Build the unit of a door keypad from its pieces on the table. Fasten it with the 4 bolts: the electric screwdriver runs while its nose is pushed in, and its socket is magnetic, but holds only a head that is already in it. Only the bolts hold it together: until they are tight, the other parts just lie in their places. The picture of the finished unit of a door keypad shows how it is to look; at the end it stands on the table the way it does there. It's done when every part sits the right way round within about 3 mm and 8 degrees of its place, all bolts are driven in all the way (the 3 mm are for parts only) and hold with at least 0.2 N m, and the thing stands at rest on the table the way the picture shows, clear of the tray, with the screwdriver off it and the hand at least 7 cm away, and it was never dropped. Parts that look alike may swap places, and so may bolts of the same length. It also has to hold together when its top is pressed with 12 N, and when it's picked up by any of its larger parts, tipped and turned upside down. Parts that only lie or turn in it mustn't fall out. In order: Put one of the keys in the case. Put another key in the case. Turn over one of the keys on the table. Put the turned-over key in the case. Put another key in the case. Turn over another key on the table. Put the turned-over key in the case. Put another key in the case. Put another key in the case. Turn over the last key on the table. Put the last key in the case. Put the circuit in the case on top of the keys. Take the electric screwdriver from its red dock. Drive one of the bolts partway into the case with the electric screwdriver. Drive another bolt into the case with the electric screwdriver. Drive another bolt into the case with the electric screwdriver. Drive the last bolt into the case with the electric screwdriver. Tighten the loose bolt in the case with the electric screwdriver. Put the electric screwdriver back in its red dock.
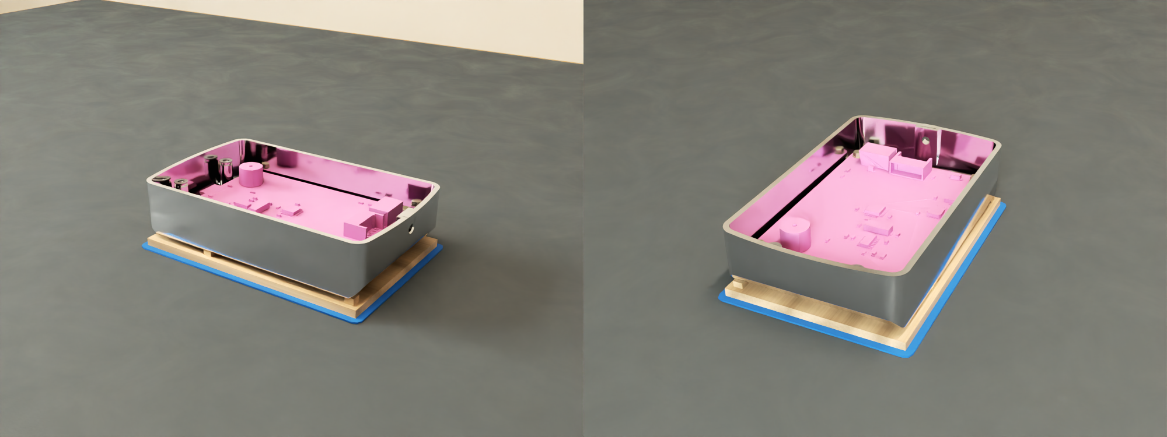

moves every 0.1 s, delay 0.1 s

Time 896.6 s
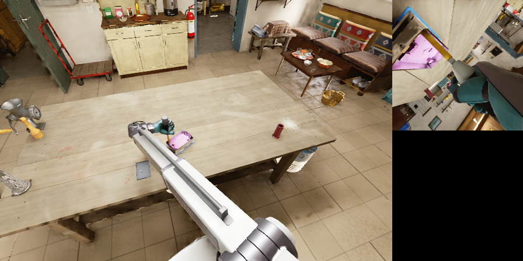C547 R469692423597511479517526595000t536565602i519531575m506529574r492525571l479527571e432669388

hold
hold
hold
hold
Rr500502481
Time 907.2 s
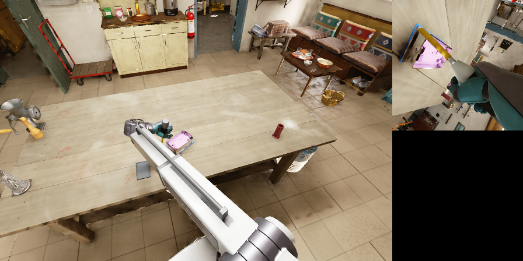C547 R466690409588539472519524595000t537565602i519531575m505529574r492525571l479527571e435656378

R502517472503510517500
R500518471503511517500m500500494
R499517470503511517500
R497517470502511516500
R495516470501512516500l504501475
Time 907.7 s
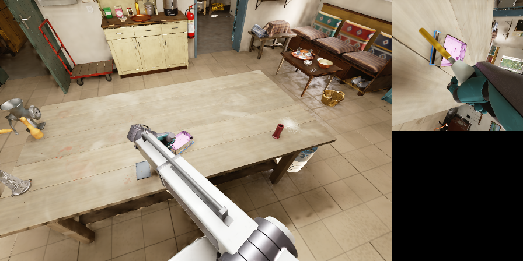C547 R466702392564566462530524592000t537565602i519531575m505529574r492525571l479527571e445654365

R492516470501513516500i501500479
R490516469500513515500
R488516469499513514500
R487514469499513514500l503501475
R486513469499514514500r501502481
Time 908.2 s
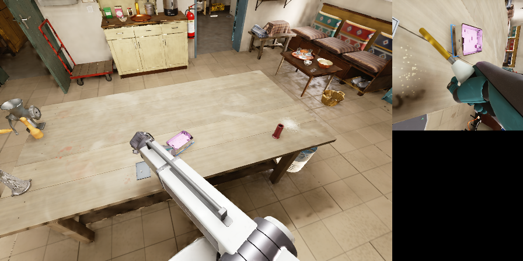C547 R460711376538579452541532585000t537565602i519531575m505529574r492525571l480527571e450654357

R485513469498515513500m500499493
R483512470497515512500
R482509471497515512500l503500475
R481508471496516511500
R479507470496516511500i500500479r500502481
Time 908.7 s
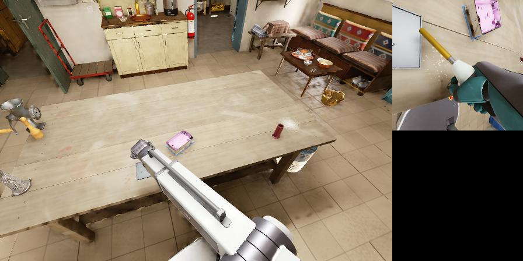C547 R449718358503583444554546570000t537565602i519531575m505529574r492525571l479527571e453656347

R478506471495515510500
R479504472495515509500
R482503478495512507500
R487502486496509505500
R493500493498505503500m501500494
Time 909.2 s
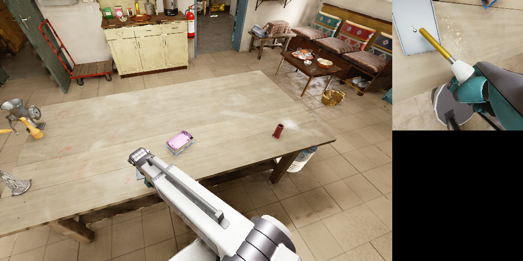C547 R438721344477576440562559552000t537565602i519531575m505529574r492525571l479527571e453658340

R497499498499502502500
hold
R501499501500500500500
R501499501r499502481
Rm500500494
